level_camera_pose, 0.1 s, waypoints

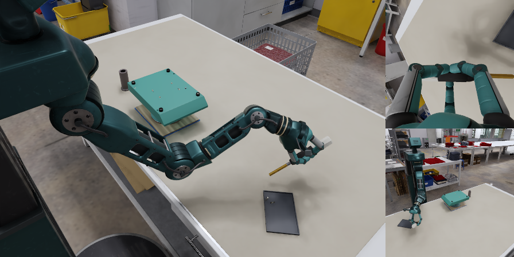R 377 697 646, 59 81 0, -76 56 32, 16, tips 0 -8 143, 6 4 144, -29 17 153. Base. Camera 813, 0 67 74, 100 -1 0
R594674411559581500424556532016t500500500i500500500m500500500 B500500500

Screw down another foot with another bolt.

R594674412560579511428548550000t500504498i488493491m539478476
